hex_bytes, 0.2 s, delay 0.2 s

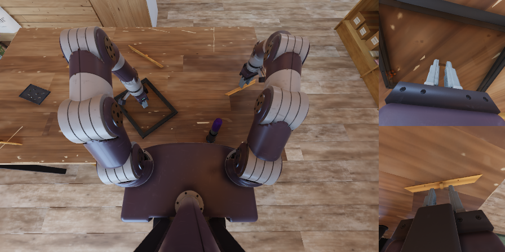R 312 693 541, -1 100 0, 88 0 48, 34. L -251 715 420, 0 100 0, -65 0 76, 17. Base. Head 0 68. Camera 743, 0 93 37, 100 0 0

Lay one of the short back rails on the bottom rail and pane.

800800800800800800A378047FD7EA800800800FFE800800800800800
